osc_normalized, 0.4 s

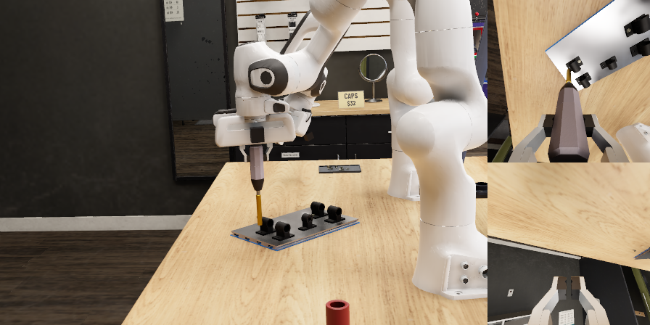R 471 -511 148, 48 33 -81, -55 83 1, 5. L 486 62 219, -1 0 -100, -97 -24 1, 33. Camera 285 1829 600, 13 -97 -22, -99 -12 -5

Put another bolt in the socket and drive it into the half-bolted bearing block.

[-0.315, -0.478, -0.080, -0.131, 0.367, -0.581, 0.81, 0.000, -0.001, 0.000, 0.000, 0.000, 0.000, 0.43]
